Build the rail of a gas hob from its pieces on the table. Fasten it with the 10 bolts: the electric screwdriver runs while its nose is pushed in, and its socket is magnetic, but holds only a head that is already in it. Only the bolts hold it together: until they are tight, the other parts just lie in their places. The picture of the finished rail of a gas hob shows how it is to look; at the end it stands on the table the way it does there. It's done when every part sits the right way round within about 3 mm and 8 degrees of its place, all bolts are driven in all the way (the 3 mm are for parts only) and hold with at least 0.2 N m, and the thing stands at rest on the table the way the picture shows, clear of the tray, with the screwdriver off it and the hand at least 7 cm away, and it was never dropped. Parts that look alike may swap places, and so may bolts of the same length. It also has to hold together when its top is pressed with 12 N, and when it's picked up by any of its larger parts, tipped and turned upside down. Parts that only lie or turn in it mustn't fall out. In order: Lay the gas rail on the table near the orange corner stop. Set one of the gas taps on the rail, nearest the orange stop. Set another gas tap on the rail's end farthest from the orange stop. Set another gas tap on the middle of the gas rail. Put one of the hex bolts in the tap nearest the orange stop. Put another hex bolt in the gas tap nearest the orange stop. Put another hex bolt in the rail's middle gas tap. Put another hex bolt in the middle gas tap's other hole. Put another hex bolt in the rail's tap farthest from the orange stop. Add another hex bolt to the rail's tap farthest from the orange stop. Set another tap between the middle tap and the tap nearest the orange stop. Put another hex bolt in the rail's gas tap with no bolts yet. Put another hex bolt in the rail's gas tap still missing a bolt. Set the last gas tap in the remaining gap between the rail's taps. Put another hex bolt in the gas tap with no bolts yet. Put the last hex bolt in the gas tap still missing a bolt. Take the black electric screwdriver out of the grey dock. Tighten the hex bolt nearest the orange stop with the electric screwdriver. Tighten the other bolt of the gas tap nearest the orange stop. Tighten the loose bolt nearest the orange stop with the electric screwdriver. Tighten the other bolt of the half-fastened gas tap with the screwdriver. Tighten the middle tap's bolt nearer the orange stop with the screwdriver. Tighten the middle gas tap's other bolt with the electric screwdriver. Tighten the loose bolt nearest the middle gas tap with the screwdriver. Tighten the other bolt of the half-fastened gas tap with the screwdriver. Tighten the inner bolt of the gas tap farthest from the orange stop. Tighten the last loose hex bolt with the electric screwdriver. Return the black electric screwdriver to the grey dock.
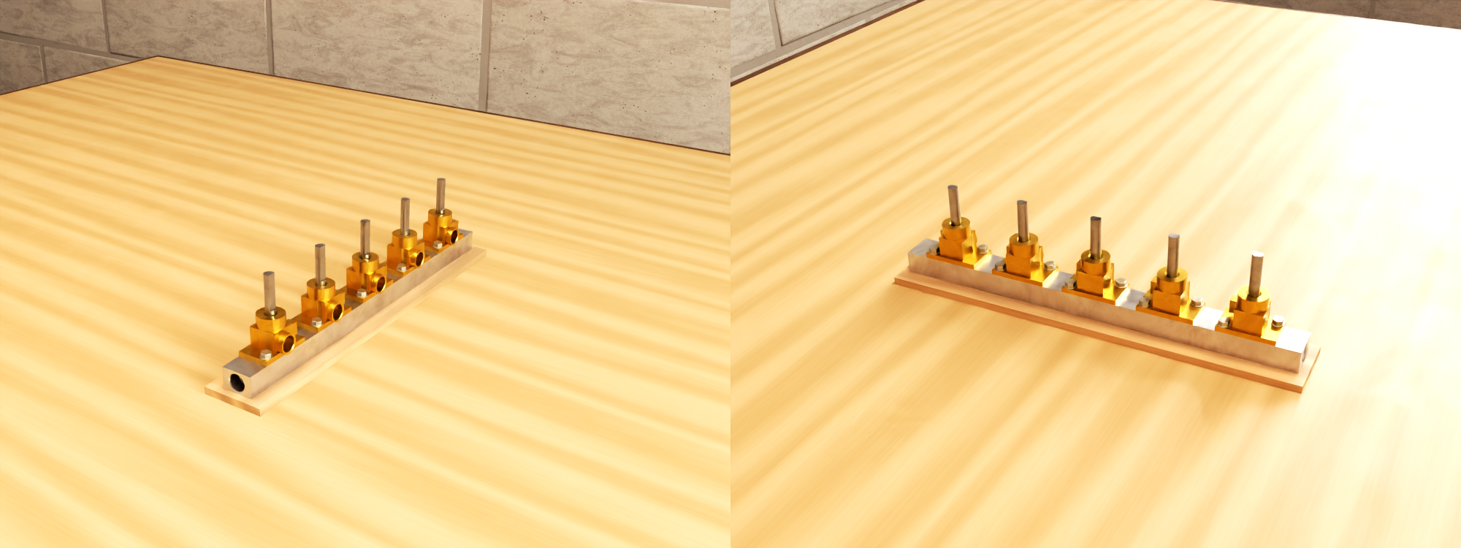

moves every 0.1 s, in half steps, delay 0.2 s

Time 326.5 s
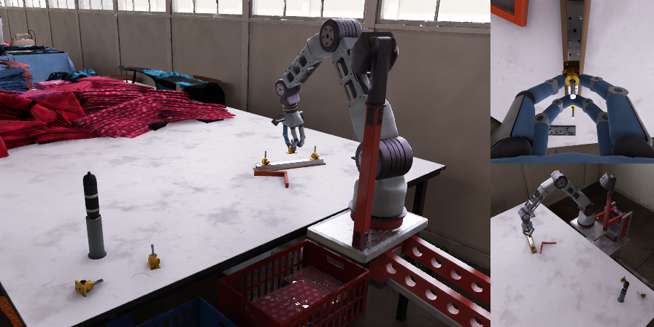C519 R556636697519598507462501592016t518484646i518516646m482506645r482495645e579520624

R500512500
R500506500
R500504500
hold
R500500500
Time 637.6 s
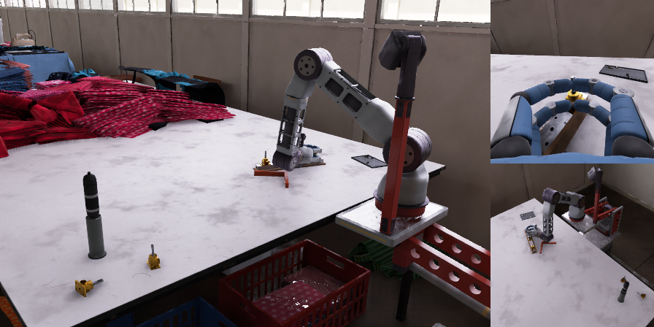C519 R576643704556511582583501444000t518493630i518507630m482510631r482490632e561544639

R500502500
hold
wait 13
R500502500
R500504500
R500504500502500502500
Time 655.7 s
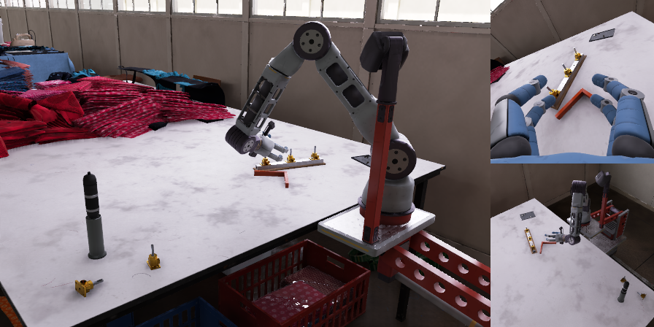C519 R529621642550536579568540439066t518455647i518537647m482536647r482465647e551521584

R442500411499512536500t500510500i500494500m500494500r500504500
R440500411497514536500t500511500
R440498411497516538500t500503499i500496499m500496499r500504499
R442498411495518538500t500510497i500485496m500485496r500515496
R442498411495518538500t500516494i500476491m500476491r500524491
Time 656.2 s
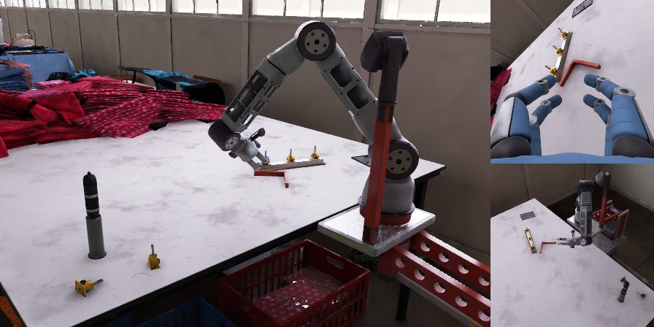C519 R513622618543552574545558432040t518470647i518525647m482525647r482475647e551520573

R442498411495518538500t500516495
R442500411495520536500t500498502i500511503m500511503r500489503
R444500413493522536500m500518506
R444498415493522536500i500519506
R444496413493524536500
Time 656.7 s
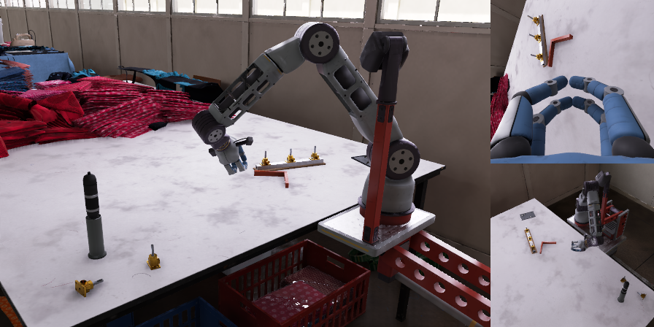C519 R497622594534568565511566425004t518485643i518505640m482507641r482493641e550521564

R444500411491524534500
R446500411489524534500
R446502411489526532500
R446500413489526530500
R446502413489526530500
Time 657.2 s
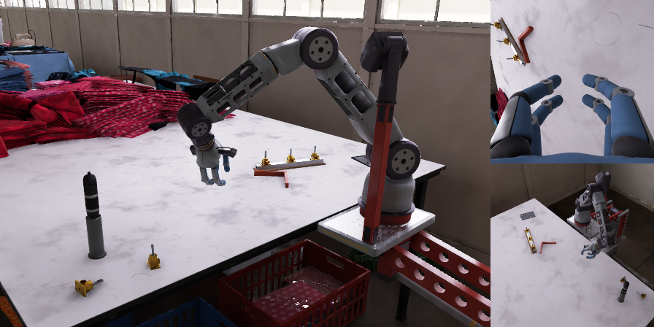C519 R482622570522582553473557423031t518476647i518524646m482524647r482476646e548524556

R448500411489526530500
R448502409487526526500
R448502409487526524500
R448504411487524524500
R448504411487524522500
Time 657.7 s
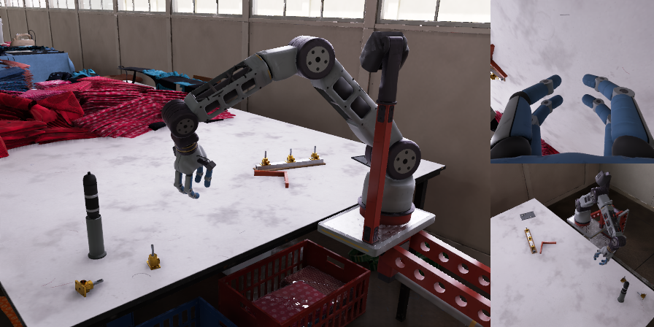C519 R467622545510591540441538429032t518476647i518524646m482524647r482476646e544530549

R446504411486522520500
R446506409488522520500
R446506407488520518500
R448516411488518516500
R452526421488516514500
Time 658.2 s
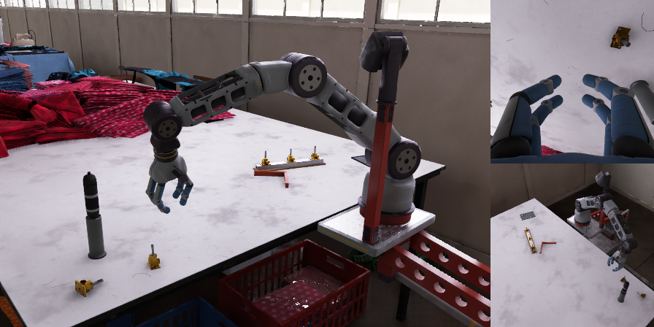C519 R452624521499596529421517441032t518476647i518524646m482524647r482476646e537542539

R469542445490514510500
R485554470492510508500
R496552490494508506500
R500542498496504504500
R500524500498502502500
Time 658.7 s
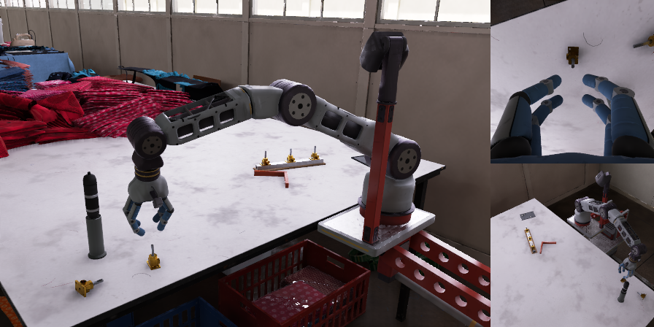C519 R442632503492597521412503452032t518476647i518524646m482524647r482476646e531557531

R500508500
hold
hold
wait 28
R502506502
R504516502498500502500
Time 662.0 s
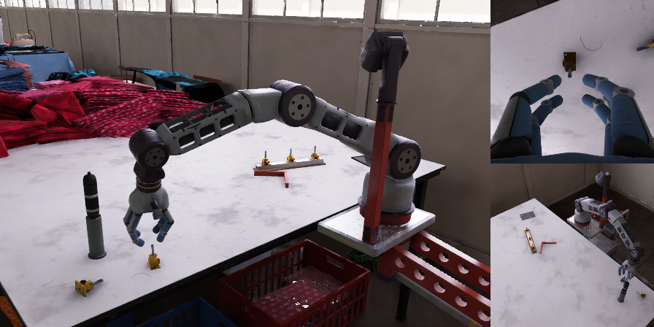C519 R442638502490598519411500454032t518476647i518524646m482524647r482476646e531557531

R504522502
R502522502
R500528502
R500532502
R500532502
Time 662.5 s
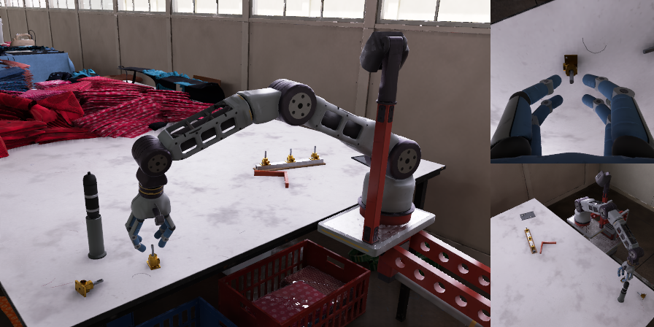C519 R443643503489598518411499454032t518476647i518524646m482524647r482476646e531556532

R500524502
R500516500
R500510500
R500506500
R500504500
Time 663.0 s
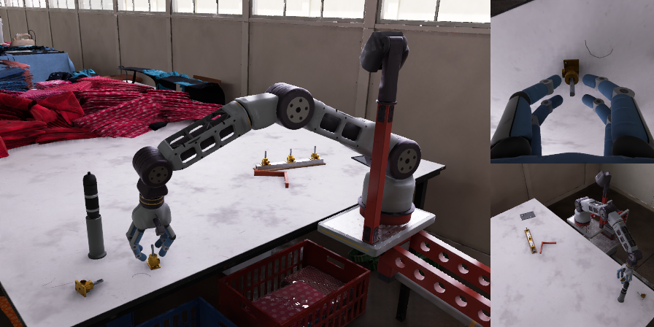C519 R443649503490598518411499454032t518476647i518524646m482524647r482476646e530559531

hold
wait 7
Rt500501500i500499500m500499500r500501500
Rt500505500i500496500m500495500r500504500
hold
Rt500505500i500496500m500495500r500504500
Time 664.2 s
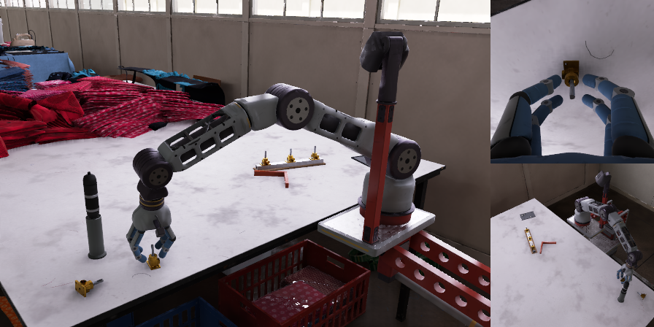C519 R443650503489598518411499454031t518477647i518524646m482524647r482476646e530559531

Rt500505500i500496500m500495500r500505500
Rt500505500i500496500m500495500
Rt500500499i500496500m500495500r500504500
Rt500499500i500495500m500495500r500505500
Ri500501500m500495500
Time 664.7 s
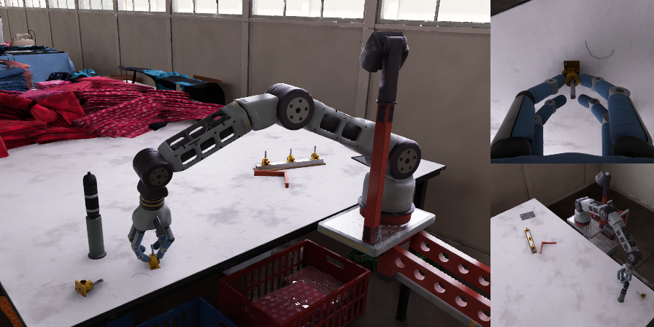C519 R443650503490598518411499454019t518483647i518518647m482516647r482483646e530559531

Ri500501500m500495500r500505500
Rm500495500r500505500
Rm500495500r500505500
Rm500495500r500505500
Rm500495500r500505500
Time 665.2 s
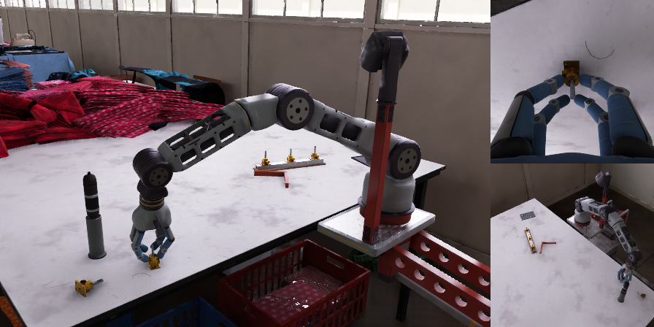C519 R443650503490598518411499454021t518482647i518518647m482509647r482489647e530559531

Rr500505500
Rt500505498i500494498m500495497r500505498
Rt500509497i500488496m500490494r500510495
Rt500511496i500485495m500486493r500513493
R500496500
R500486500
R498476500
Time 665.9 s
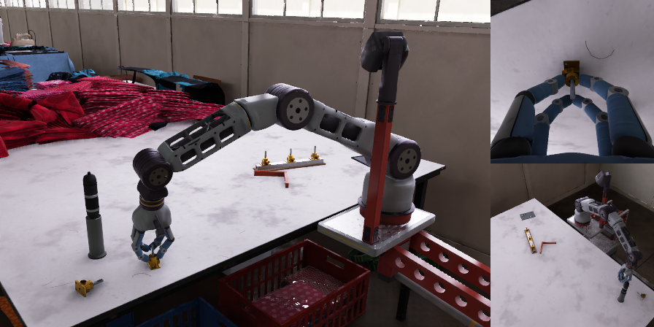C519 R443650503490598518411499454017t518484646i518516646m482505646r482494646e530559531

R498466500
R500468500
R502480500
hold
R500498500
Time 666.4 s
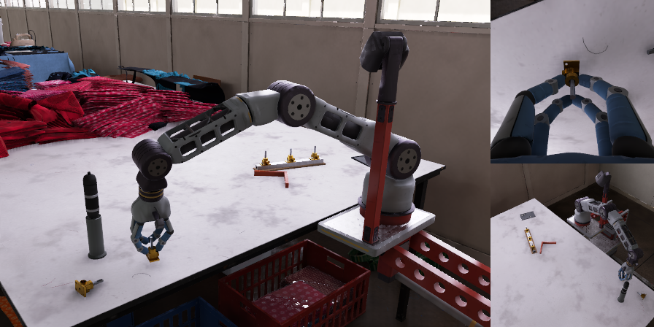C519 R442644503489598518411499454016t518484646i518516646m482505646r482494646e531557532

hold
hold
hold
hold
hold
hold
hold
hold
hold
hold
hold
hold
hold
hold
hold
hold
hold
hold
hold
hold
hold
hold
hold
Ri500486495
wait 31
R500494500
R500482500
R500468500
R500462498
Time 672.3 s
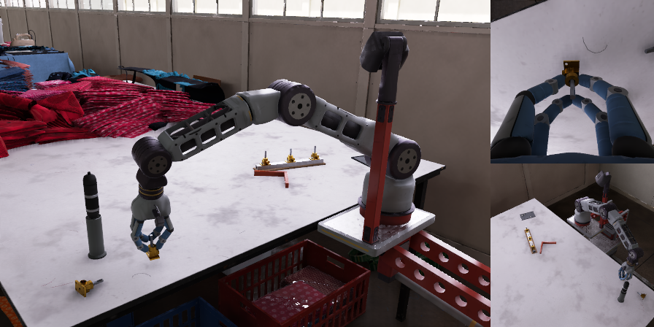C519 R443643503490598518411499454016t518484646i518516646m482505646r482494646e531556532

R500468498
hold
hold
R500500500
hold
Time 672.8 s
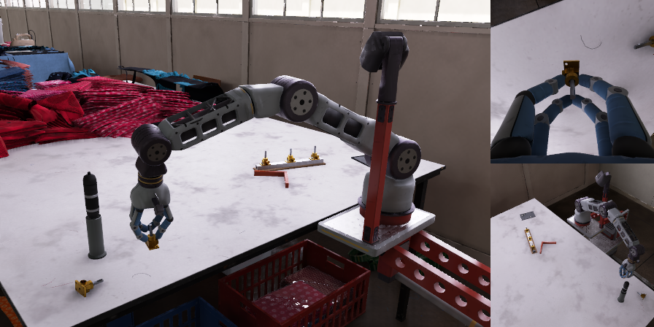C519 R443636503489598518411499454016t518484646i518516646m482505646r482494646e532554532

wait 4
B500497500
B500486500
B499470500
B499458500
B500455500
B500461500
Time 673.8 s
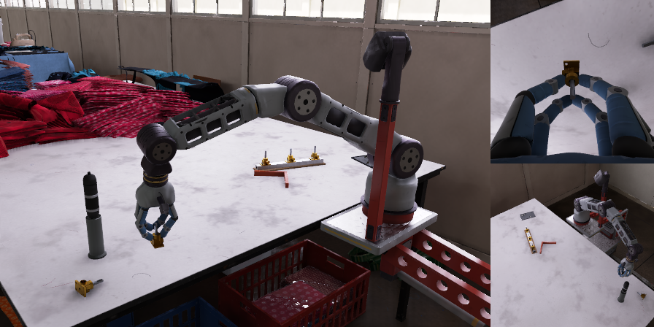C519 R447636507490598519411499454016t518484646i518516646m482505646r482494646e537554536

B500476500
R500500500
hold
Rt500509497
hold
